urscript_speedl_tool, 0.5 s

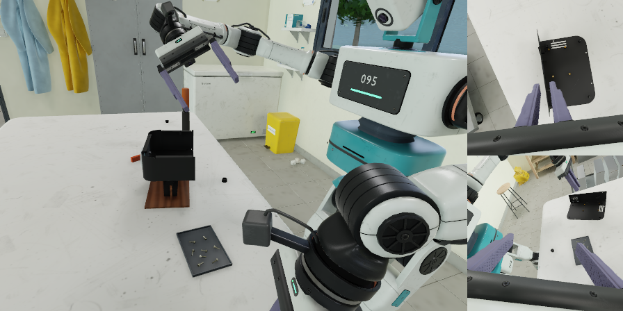R -49 135 666, 54 59 -60, -83 50 -26, 128. L 43 368 185, -34 94 -1, -3 0 100, 20. Base. Camera 1257, 3 41 91, 100 -6 0

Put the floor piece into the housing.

speedl(in_tool([0.014, 0.007, 0.004, 0.00, 0.05, 0.08]), a=5) # right
rq_move(80) # right
speedl(in_tool([-0.002, -0.002, 0.023, -0.01, 0.02, 0.00]), a=5) # left
rq_move(216) # left
set_base([0.000, 0.000, 0.000])
